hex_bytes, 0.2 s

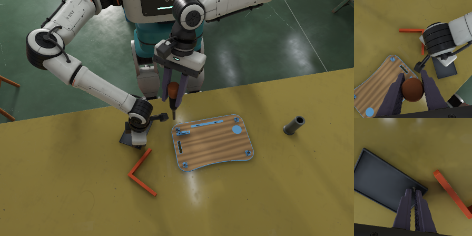R -163 852 308, -21 98 -2, 12 1 -99, 8. L -15 590 351, -16 93 -32, -90 0 44, 34. Base. Camera 871, 0 90 44, 100 0 0

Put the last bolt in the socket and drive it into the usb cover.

8067FF819800800800EDF800800800800800800CE8800800800
